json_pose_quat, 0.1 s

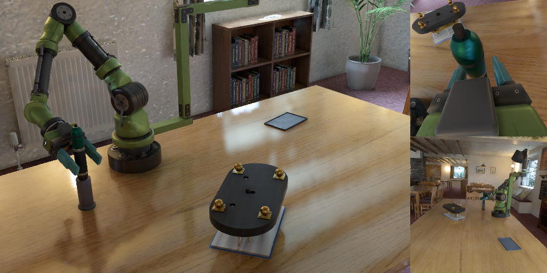R 179 -226 139, 86 23 -45, 26 -97 0, 62. Camera 1268 -612 718, -74 52 -42, 58 81 -2
{"arm": {"position": [0.179, -0.226, 0.139], "rotation": [0.069, -0.845, -0.111, -0.519], "gripper": 0.062}}

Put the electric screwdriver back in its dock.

{"arm": {"position": [0.172, -0.228, 0.143], "rotation": [0.069, -0.844, -0.111, -0.520]}}
